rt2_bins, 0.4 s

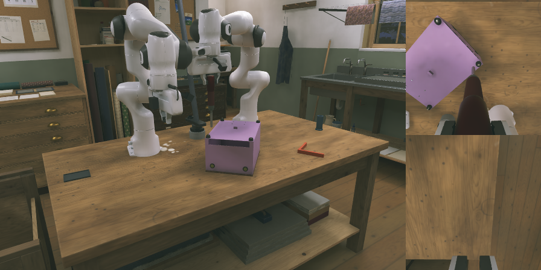R 611 -461 329, 0 0 -100, 100 0 0, 13. L 458 -181 417, 0 0 -100, 0 -100 0, 36. Camera 1519 -845 592, -82 48 -32, 51 86 -3

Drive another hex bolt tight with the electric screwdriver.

0 128 128 128 128 128 128 214 129 116 120 128 128 128 170
